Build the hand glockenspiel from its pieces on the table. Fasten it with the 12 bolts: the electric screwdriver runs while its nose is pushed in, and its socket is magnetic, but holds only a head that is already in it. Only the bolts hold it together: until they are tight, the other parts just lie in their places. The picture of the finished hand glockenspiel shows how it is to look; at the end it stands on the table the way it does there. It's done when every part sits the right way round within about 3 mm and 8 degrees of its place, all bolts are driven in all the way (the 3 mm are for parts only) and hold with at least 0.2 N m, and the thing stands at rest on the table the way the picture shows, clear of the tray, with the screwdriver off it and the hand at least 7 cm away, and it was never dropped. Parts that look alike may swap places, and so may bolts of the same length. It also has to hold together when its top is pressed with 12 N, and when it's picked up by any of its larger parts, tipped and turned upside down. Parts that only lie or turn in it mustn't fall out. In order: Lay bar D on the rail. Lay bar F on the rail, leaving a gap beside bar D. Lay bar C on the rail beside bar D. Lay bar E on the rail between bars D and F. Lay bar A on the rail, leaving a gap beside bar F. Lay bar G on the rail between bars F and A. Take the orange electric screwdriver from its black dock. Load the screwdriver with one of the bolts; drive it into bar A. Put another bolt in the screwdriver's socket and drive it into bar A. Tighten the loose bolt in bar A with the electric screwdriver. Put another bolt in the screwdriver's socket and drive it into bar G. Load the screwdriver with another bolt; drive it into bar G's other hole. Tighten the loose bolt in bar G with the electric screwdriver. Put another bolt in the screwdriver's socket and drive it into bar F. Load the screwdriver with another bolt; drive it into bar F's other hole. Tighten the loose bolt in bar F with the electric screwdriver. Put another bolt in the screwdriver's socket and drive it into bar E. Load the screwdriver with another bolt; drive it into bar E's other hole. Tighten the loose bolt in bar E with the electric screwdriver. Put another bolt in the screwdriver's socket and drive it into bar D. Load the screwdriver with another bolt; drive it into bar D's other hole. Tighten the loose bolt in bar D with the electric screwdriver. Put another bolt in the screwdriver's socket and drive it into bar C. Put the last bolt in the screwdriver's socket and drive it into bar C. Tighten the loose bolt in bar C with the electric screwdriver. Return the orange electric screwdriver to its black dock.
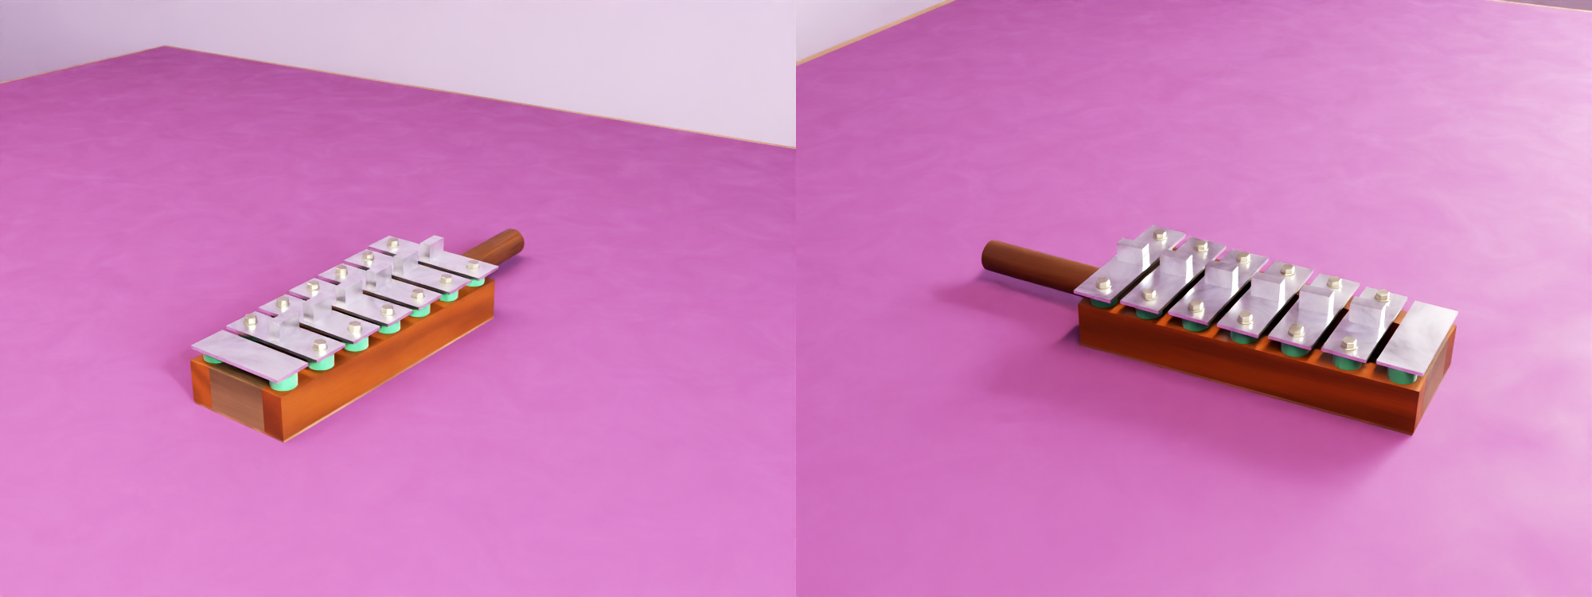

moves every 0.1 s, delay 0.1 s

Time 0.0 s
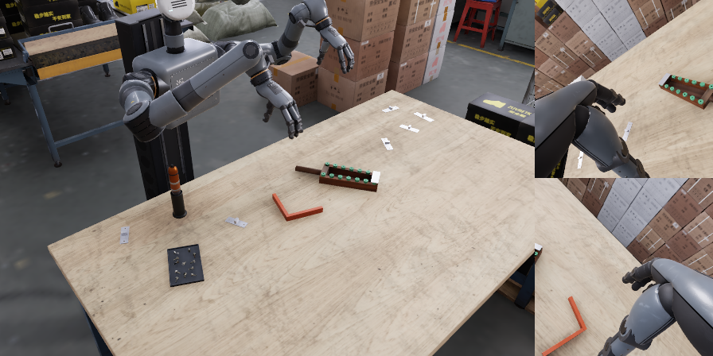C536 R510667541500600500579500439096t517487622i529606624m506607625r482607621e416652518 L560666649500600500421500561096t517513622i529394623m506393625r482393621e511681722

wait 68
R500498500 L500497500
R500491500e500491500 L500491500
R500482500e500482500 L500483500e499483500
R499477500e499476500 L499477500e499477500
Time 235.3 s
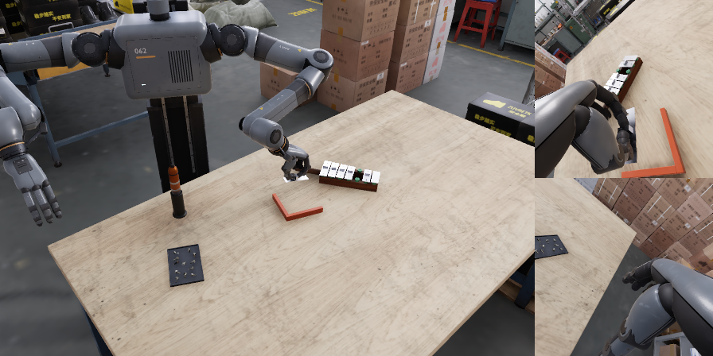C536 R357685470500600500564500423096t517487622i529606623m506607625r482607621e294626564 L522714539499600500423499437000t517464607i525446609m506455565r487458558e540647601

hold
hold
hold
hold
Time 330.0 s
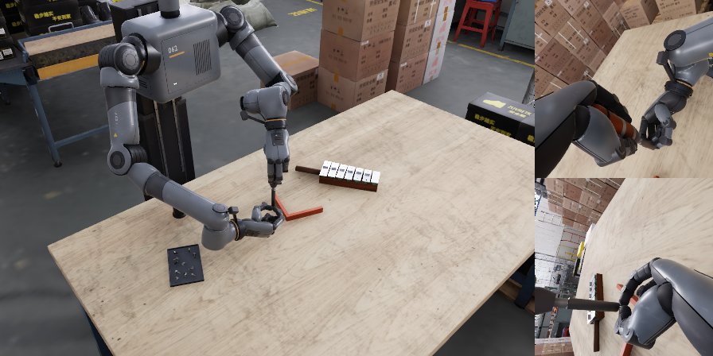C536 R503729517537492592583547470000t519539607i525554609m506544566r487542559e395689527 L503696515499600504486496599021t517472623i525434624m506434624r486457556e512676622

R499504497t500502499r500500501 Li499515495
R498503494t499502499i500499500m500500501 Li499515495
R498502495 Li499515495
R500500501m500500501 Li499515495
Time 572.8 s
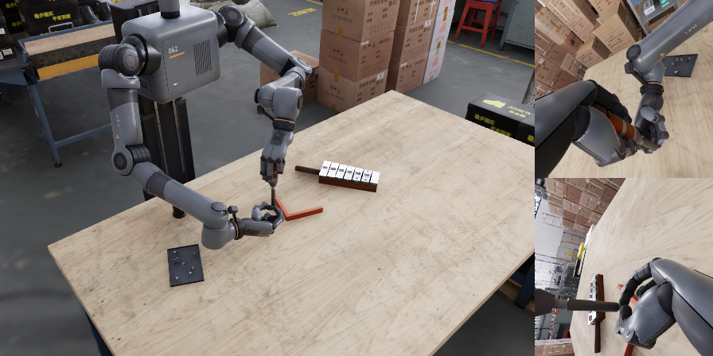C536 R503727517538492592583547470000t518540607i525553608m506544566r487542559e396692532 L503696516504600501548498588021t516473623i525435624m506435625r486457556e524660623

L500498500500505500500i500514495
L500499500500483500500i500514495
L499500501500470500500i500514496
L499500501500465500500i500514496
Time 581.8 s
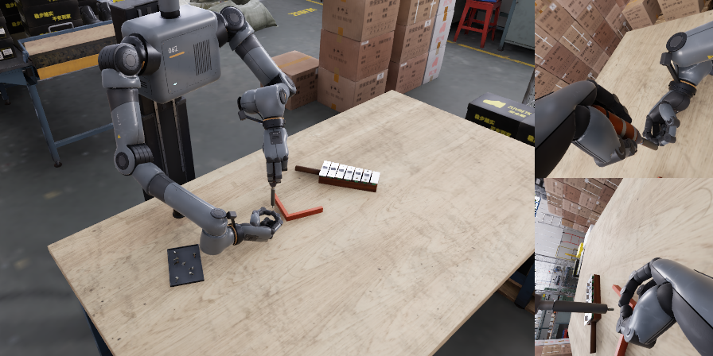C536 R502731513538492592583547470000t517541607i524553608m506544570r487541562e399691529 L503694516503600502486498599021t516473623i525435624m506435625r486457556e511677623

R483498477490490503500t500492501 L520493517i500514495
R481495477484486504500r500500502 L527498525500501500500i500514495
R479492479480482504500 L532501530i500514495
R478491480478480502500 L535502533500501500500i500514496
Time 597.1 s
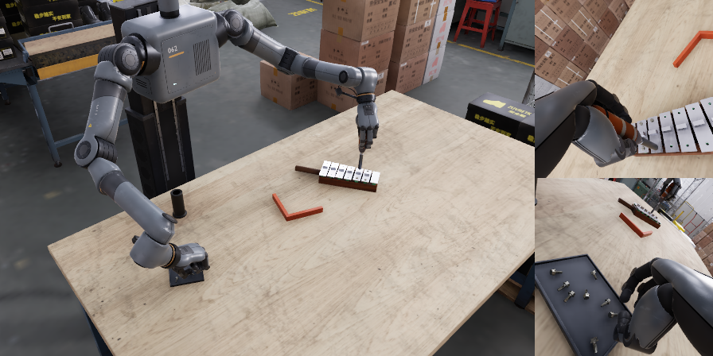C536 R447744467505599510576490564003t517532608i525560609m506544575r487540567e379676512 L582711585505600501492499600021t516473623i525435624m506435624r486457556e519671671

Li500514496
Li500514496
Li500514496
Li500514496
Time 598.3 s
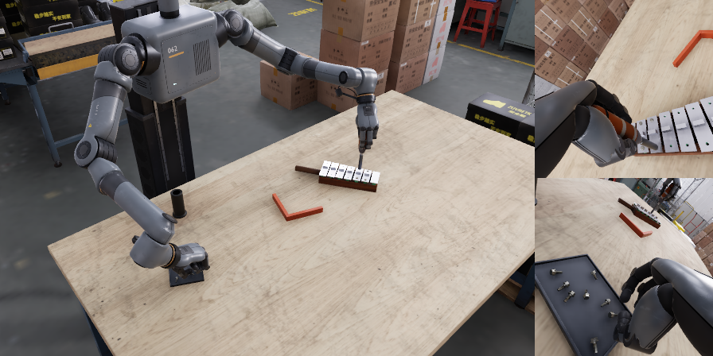C536 R447744467505599510576490564003t517532608i525560609m506544575r487540567e379676512 L582711585505600501492499600021t516473623i525435624m506435625r486457556e519671671

L500504501i500514495
L500502500i500514495
L500500500i500514495
L500499501i500514496
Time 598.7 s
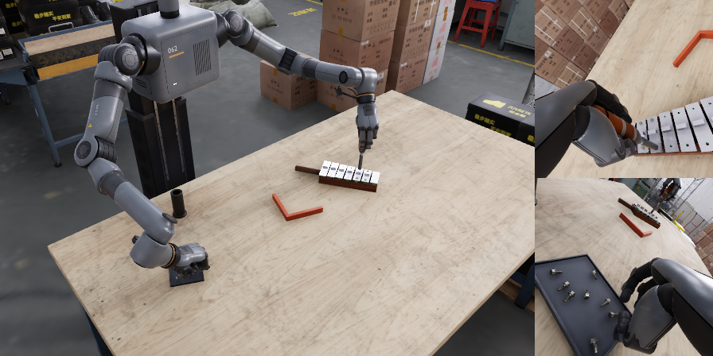C536 R447744467505599510576490564003t517532608i525560609m506544575r487540567e379676512 L582711585504600501492499600021t516473623i525435624m506435625r486457556e519671671

Li500514496
Li500514496
Li500514495
L500500500i500514495
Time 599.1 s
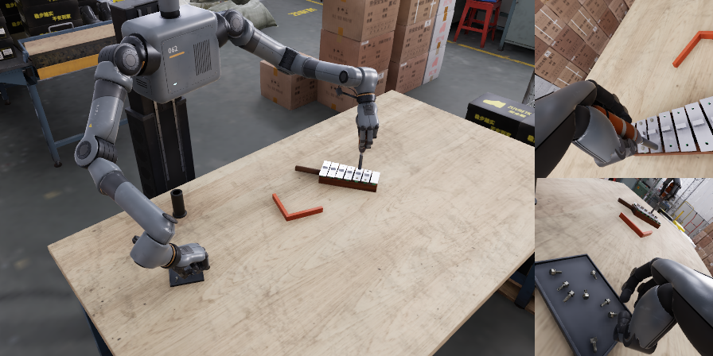C536 R447744467505599510576490564003t517532608i525560609m506544575r487540567e379676512 L582711585504600501492499600021t516473623i525435624m506435625r486457556e519671672

Li500514495
Li500514496m499516493
Li500514496
Li500514496
Li500514495
Li500514495
Li500514495
Li500514496
Li500514496
Li500514496
Li500514495
Li500514495
Li500514495
Li500514496
Li500514496
Li500514496
Li500514495
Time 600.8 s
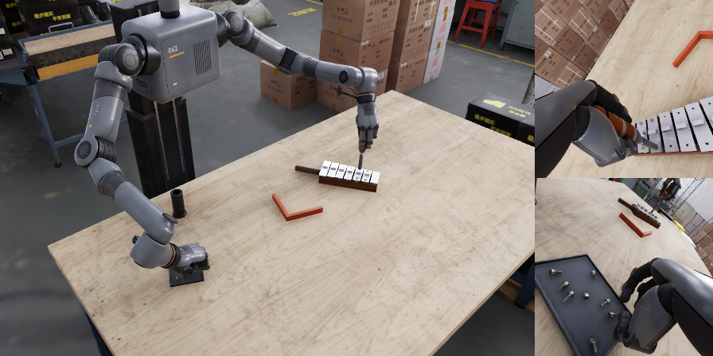C536 R447744467505599510576490564003t517532608i525560609m506544575r487540567e379676512 L582711585504600501492499600021t516473623i525435624m506435625r486457556e519671672

Li500514495
Li500514495
Li500514496
Li500514496
Li500514496
Li500514495
Li500514495
Li500514495
Li500514496
Li500514496
Li500514496
Li500514495
L500501500i500514495
L500504500i500514495
L500506500i500514496
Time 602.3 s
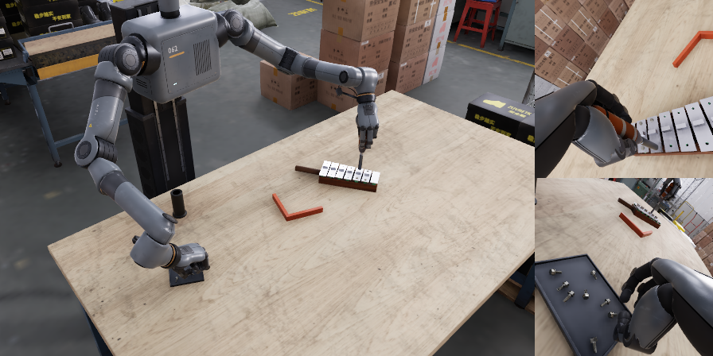C536 R447744467505599510576490564003t517532608i525560609m506544575r487540567e379676512 L583711585504600501492499600021t516473623i525435624m506435625r486457556e519671671

L500507500t504469488i500514496
L500507500i500514496
Li500514496
L500506501i500514496
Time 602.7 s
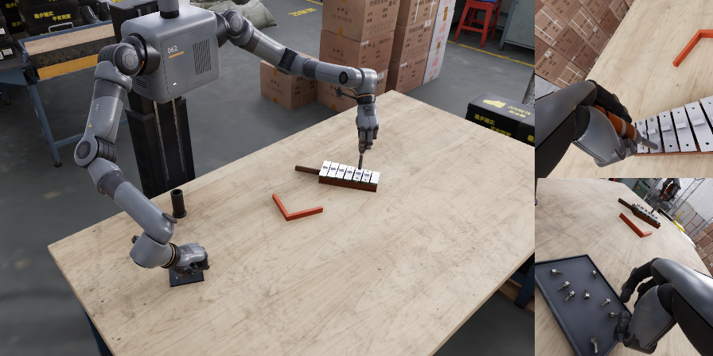C536 R447744467505599510576490564003t517532608i525560609m506544575r487540567e379676512 L583712585505600501492499600021t516473623i525435624m506435625r486457556e519671671

Li500514495
Li500514495
L500506500i500514495
Li500514496
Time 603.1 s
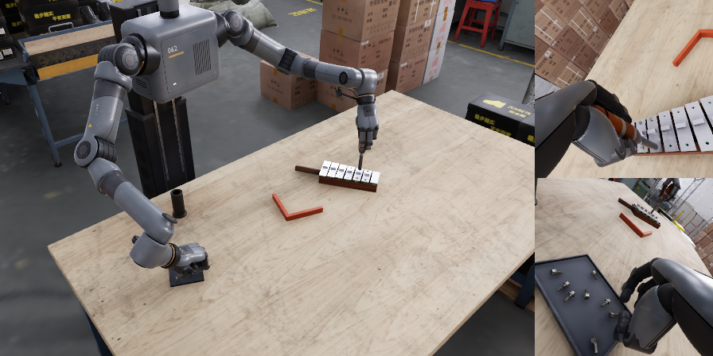C536 R447744467505599510576490564003t517532608i525560609m506544575r487540567e379676512 L583712585504600501492499600021t516473623i525435624m506435625r486457556e519671671

L500506500i500514496
Li500514496
L499506501i500514496
Li500514496
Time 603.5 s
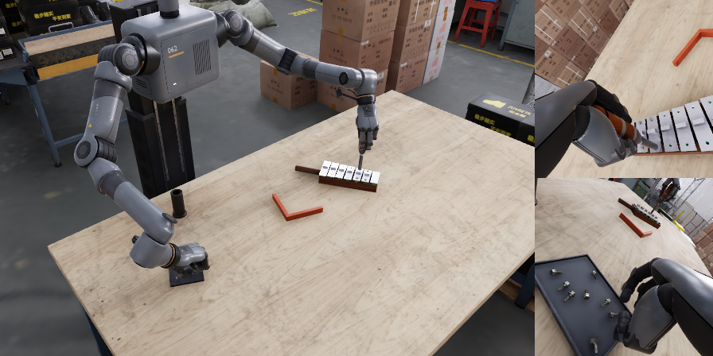C536 R447744467505599510576490564003t517532608i525560609m506544575r487540567e379676512 L583712585504600501492499600021t516473623i525435624m506435625r486457556e519671671

L500507500i500514495
Lt495470489i500516495m499514494
Li500516494m499512494
Li500515495m499515493
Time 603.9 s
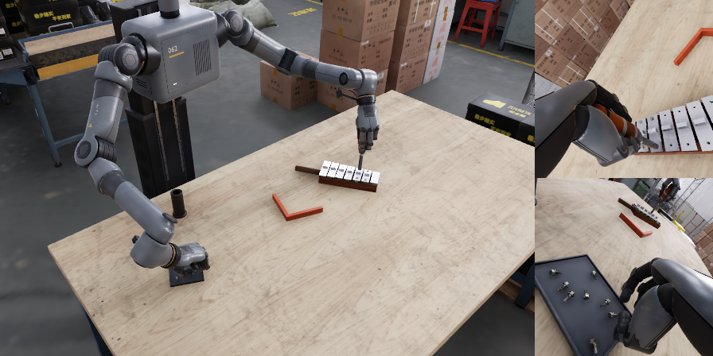C536 R447744467505599510576490564003t517532608i525560609m506544575r487540567e379676512 L583712585505600501492499600021t518473623i525434624m506436624r486457556e519671671

Lt501469488i500514495
L500506501t503469488i500513496
Lt504469488i500513496
Li500513496
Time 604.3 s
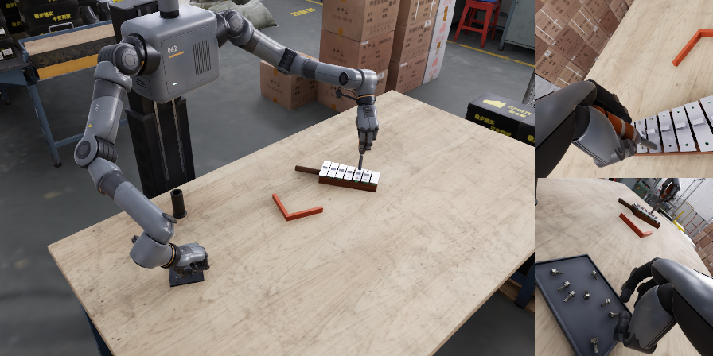C536 R447744467505599510576490564003t517532608i525560609m506544575r487540567e379676512 L582712585504600501492499600021t515473623i525435624m506435624r486457556e519671671

Li500513496
Li500513496
Li500514496
Li500514496
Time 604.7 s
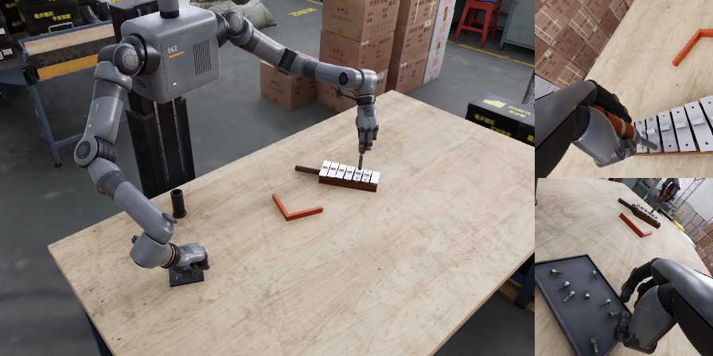C536 R447744467505599510576490564003t517532608i525560609m506544575r487540567e379676512 L582712585504600501492499600021t515473623i525435624m506435624r486457556e519671671

Li500514496
Li500514496
Li500514496
Li500514495
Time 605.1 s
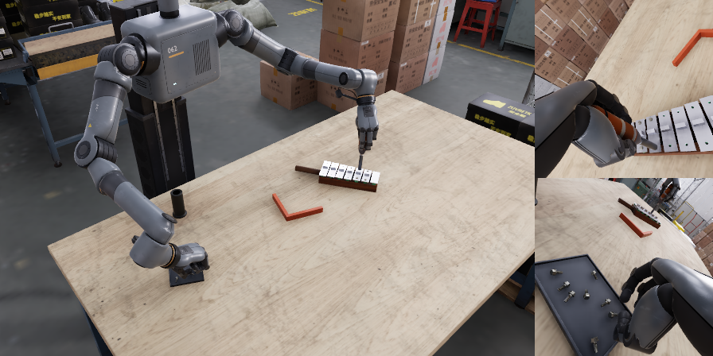C536 R447744467505599510576490564003t517532608i525560609m506544575r487540567e379676512 L582712585504600501492499600021t515473623i525435624m506435624r486457556e519671671

Lt505469488i500514495
Li500514495
Li500513496m499516493
Li500513496m499516493
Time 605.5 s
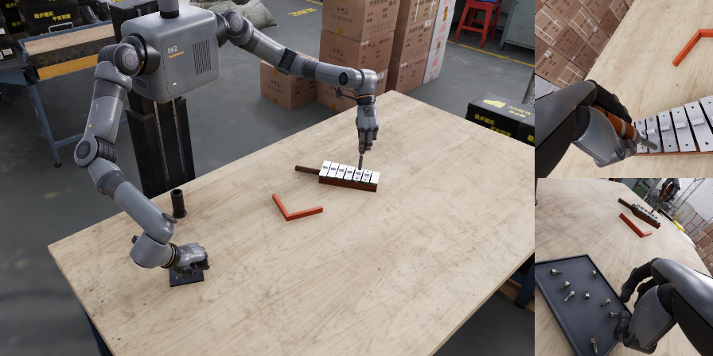C536 R447744467505599510576490564003t517532608i525560609m506544575r487540567e379676512 L582712585504600501492499600021t516473623i525435624m506435624r486457556e519671671

Li500514496m499516493
Li500514495m499516493
Li500514495m499516493
Li500514495m499516493
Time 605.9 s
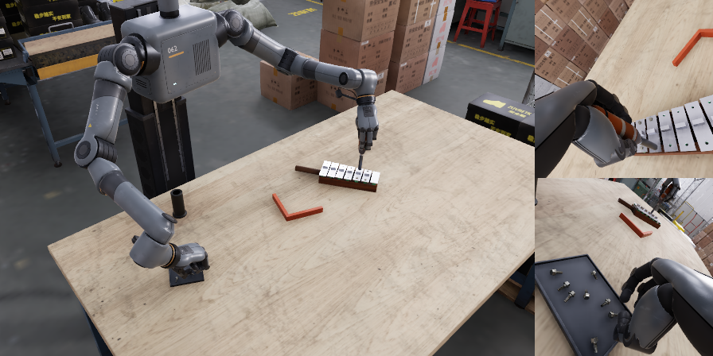C536 R447744467505599510576490564003t517532608i525560609m506544575r487540567e379676512 L582712585504600501492499600021t516473623i525435624m506435624r486457556e519671671

Li500514496m499516493
Li500514496m499516493
Li500514496m499516493
Li500514495m499516493
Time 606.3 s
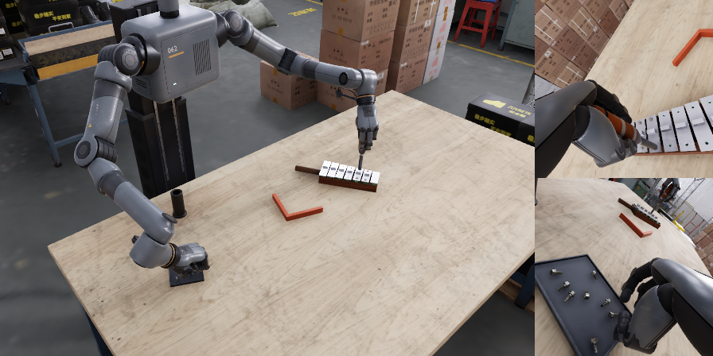C536 R447744467505599510576490564003t517532608i525560609m506544575r487540567e379676512 L582712585504600501492499600021t516473623i525435624m506435624r486457556e519671671

Li500514495m499516493
L500504500i500514495m499516493
L500502501i500514495m499516493
L500500501i500514496m499516493
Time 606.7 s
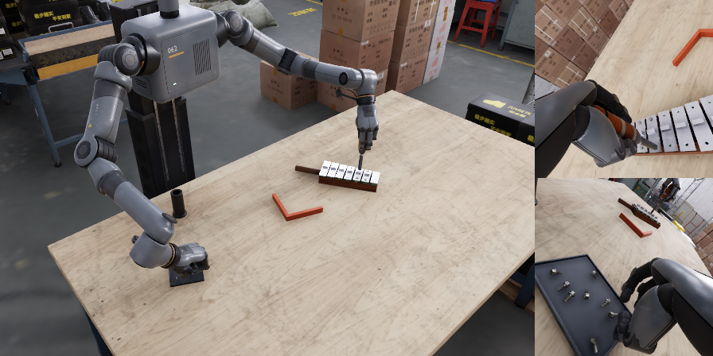C536 R447744467505599510576490564003t517532608i525560609m506544575r487540567e379676512 L582712585504600501492499600021t516473623i525435624m506435624r486457556e519671671

L499500501i500514496m499516493
L495501502499500496500i500514495m499516493
L489502504497500490500i500514495m499516493
L484503506496500486500i500514495m499516493
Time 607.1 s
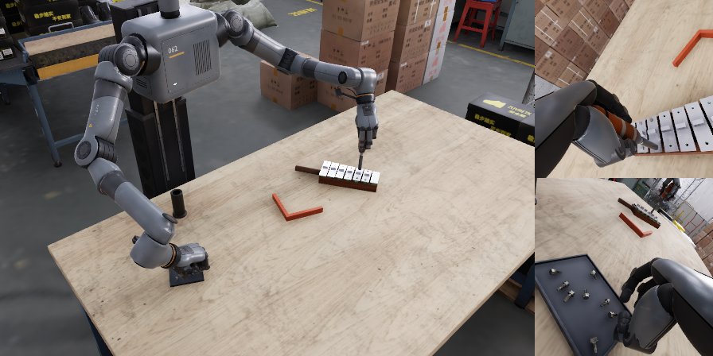C536 R447745467505599510576490564003t517532608i525560609m506544575r487540567e379676512 L581711586509600500492501600021t516473623i525435624m506435624r486457556e516672676

L483504506495500485500i500514495m499516493
L482505506495501485500i500514495m499516493
L480506505495501485500i500514496m499516493
L481506505495500486500i500514496m499516493
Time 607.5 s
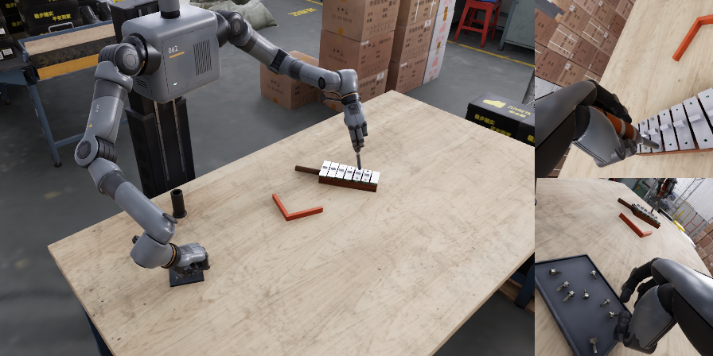C536 R447744467505599510576490564003t517532608i525560609m506544575r487540567e379676512 L575712588531595493494510599021t516473623i525435624m506435624r486457556e505677686

L483506505495500486500i500514496m499516493
L486505504496500489500i500514495
L491503503497500492500i500514495m499516493
L496499501498500495500i500514495m499516493
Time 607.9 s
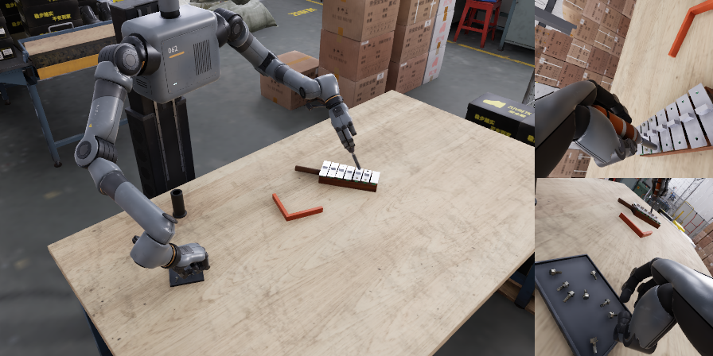C536 R447744467505599510576490564003t517532608i525560609m506544575r487540567e379676512 L569714590547587487496517598021t516473623i525435624m506435624r486457556e494681691

L499496500i500514495m499516493
L502492499501500502500i500514495m499516493
L505489498502500505500i500514495m499516493
L505489496502500506500i500514495m499516493
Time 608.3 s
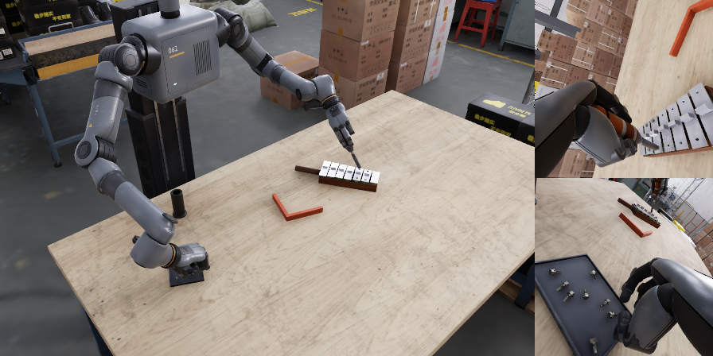C536 R447744467505599510576490564003t517532608i525560609m506544575r487540567e379676512 L570712589548587487496517598021t516473623i525435624m506435624r486457556e496680691

L504492495502500505500i500514495m499516493
L504492491502500506500i500514495m499516493
L505489487503500509500i500514495
L508486483504500512500i500514495
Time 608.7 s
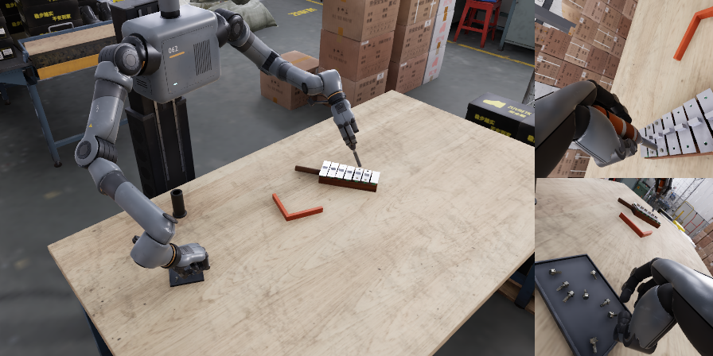C536 R447744467505599510576490564003t517532608i525560609m506544575r487540567e379676512 L572709586539591490495513599021t516473623i525435624m506435624r486457556e504677686

L510485480504500514500i500514495
L510486479505500514500i500514495
L510488479505500514500i500514496
L508490481504500513500i500514496
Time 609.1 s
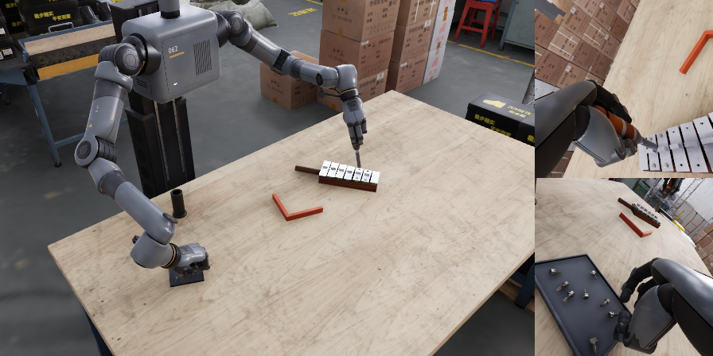C536 R447744467505599510576490564003t517532608i525560609m506544575r487540567e379676512 L575703578519598497493505600021t516473623i525435624m506435624r486457556e517672673

L507492485503500510500i500514495
L505497489502500507500i500514495m499516493
L502502494501500504500i500514495m499516493
L501503498i500514495
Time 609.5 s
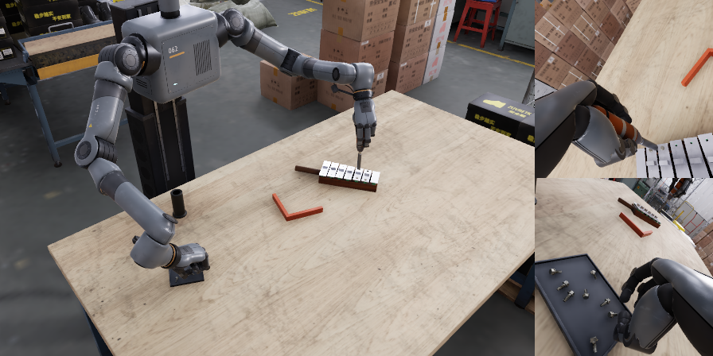C536 R447745467505599510577490564003t517532608i525560609m506544575r487540567e379676512 L578702572505600501492499600021t516473623i525435624m506435624r486457556e522670664

L500501499500500500500i500514495
Li500514495
Li500514495
Li500514495
Li500514495
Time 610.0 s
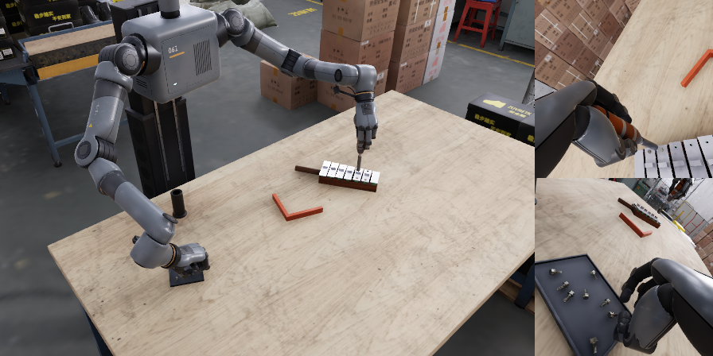C536 R447744467505599510576490564003t517532608i525560609m506544575r487540567e379676512 L578703571504600501492499600021t516473623i525435624m506435624r486457556e522670664

Li500514495
Li500514496
Li500514496
Li500514495
Li500514495
Li500514495
Li500514495
Li500514495
Li500514495
Li500514496
Li500514496
Li500514496
Li500514495
Li500514495
Li500514495
Li500514495
Li500514495
Li500514495
Li500514496m499516494
Li500514496m499516494
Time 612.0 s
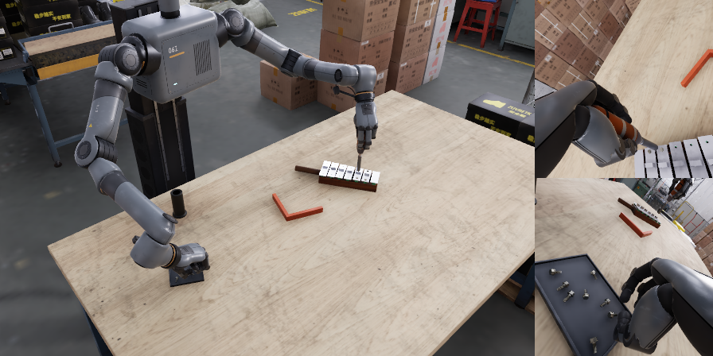C536 R447744467505599510576490564003t517532608i525560609m506544575r487540567e379676512 L578703571504600501492499600021t516473623i525435624m506435625r486457556e522670664

Li500514495
Li500514495
Li500514495
Li500514495m499516493
Li500514495m499516493
Li500514495m499516493
Li500514495m499516493
Li500514495m499516493
Li500514496m499516493
Li500514496m499516493
Li500514495m499516493
Li500514495m499516493
Li500514495m499516493
Li500514495m499516493
Li500514495m499516493
Li500514495m499516493
Li500514496m499516493
L499502501i500514496m499516493
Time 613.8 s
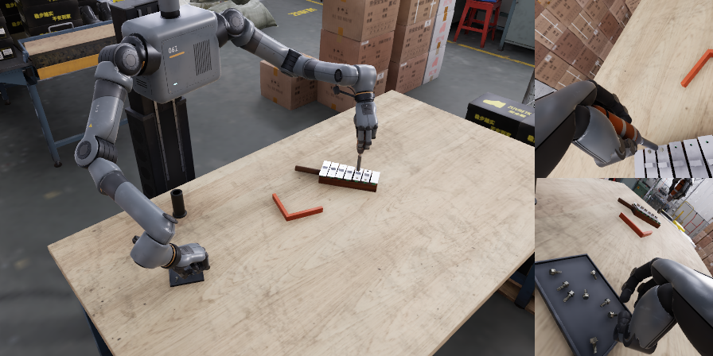C536 R447744467505599510576490564003t517532608i525560609m506544575r487540567e379676512 L578703571504600501492499600021t516473623i525435624m506435625r486457556e522670664

L499505501i500514495m499516493
L500509500i500514495
L500511500500500501500i500514495
L499510500i500514495m499516493
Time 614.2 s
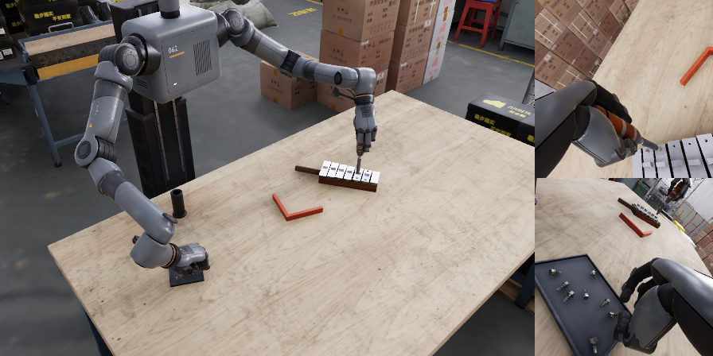C536 R447744467505599510576490564003t517532608i525560609m506544575r487540567e379676512 L578707572504600501493499600021t516473623i525435624m506435625r486457556e521671664

L499507500i500514495m499516493
L500505501i500514495m499516493
L500503501i500514496m499516493
Li500514496
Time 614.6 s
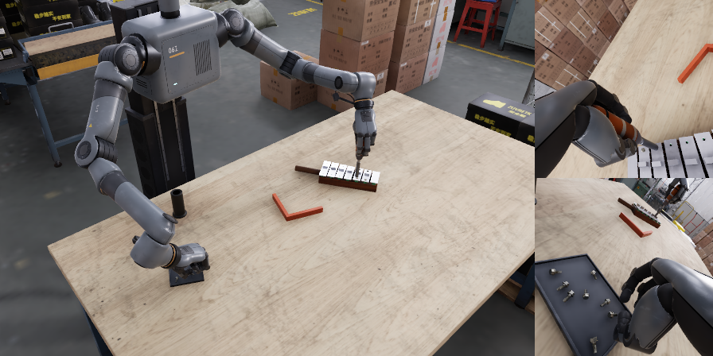C536 R447744467505599510576490564003t517532608i525560609m506544575r487540567e379676512 L578710572503600501492499600021t516473623i525435624m506435625r486457556e521672664

L499500500i500514496
L500500499i500514495
L501500499i500514495
L501500500i500514495
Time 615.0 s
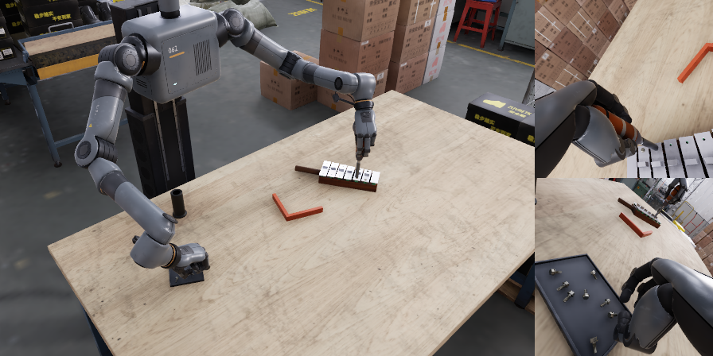C536 R447744467505599510576490564003t517532608i525560609m506544575r487540567e379676512 L578710571503600501492499600021t516473623i525435624m506435625r486457556e521672663

L501500502i500514495
L500500503i500514495m499516493
L498500502i500514495
Li500514496m499516493
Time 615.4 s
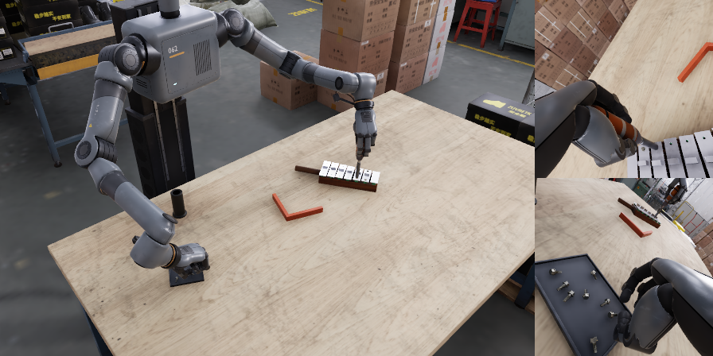C536 R447744467505599510576490564003t517532608i525560609m506544575r487540567e379676512 L578710572503600501492499600021t516473623i525435624m506435625r486457556e521672664

L498499500i500514496m499516493
L498499499i500514496m499516493
L499499498i500514495m499516493
L500500498i500514495m499516493
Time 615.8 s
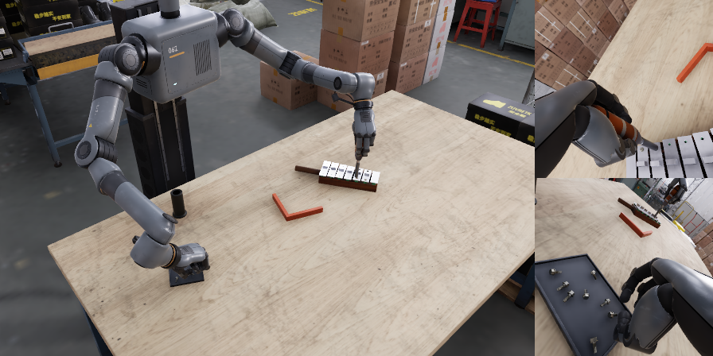C536 R447744467505599510576490564003t517532608i525560609m506544575r487540567e379676512 L577710572504600501492499600021t516473623i525435624m506435625r486457556e521672664

L501500498i500514495m499516493
L502500499i500514495m499516493
L502500500i500514495m499516493
L501500501i500514495m499516493
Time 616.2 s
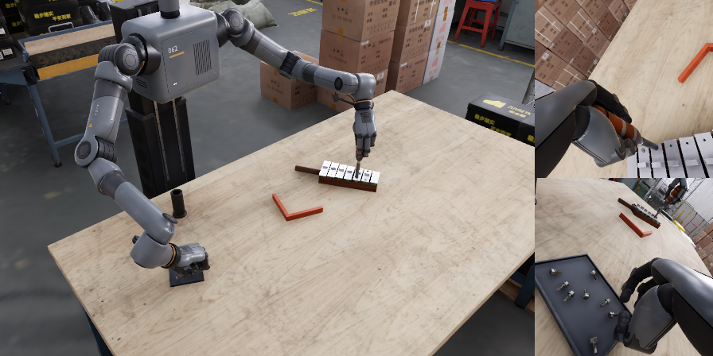C536 R447744467505599510576490564003t517532608i525560609m506544575r487540567e379676512 L578710571503600501492499600021t516473623i525435624m506435625r486457556e521672663

L499501502i500514496m499516493
L499502502i500514496m499516493
L499503501i500514496m499516493
R500500500 Li500514495
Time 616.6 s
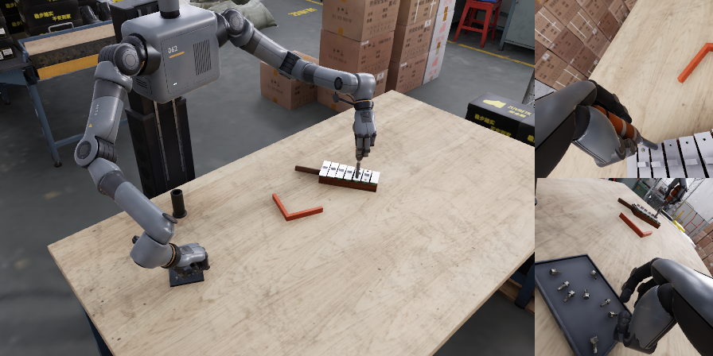C536 R447744467505599510576490564003t517532608i525560609m506544575r487540567e379676512 L578710571504600501492499600021t516473623i525435624m506435625r486457556e521672663

L500504501i500514495m499516493
L500505501i500514495m499516493
Li500514495m499516493
Li500514496m499516493
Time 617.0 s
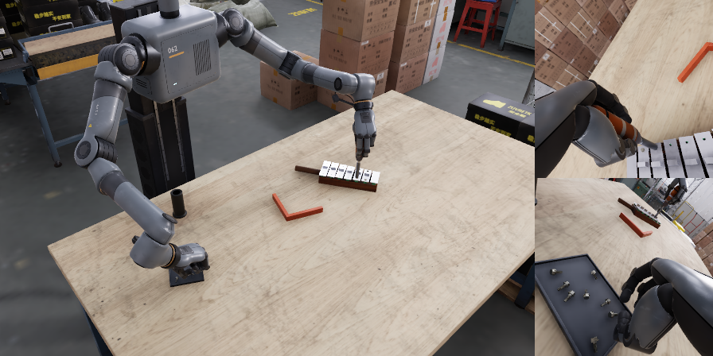C536 R447744467505599510576490564003t517532608i525560609m506544575r487540567e379676512 L578710571504600501492499600021t516473623i525435624m506435624r486457556e521672664

L500504500i500514496m499516493
Li500514496m499516493
L500504501i500514495m499516493
Li500514495m499516493
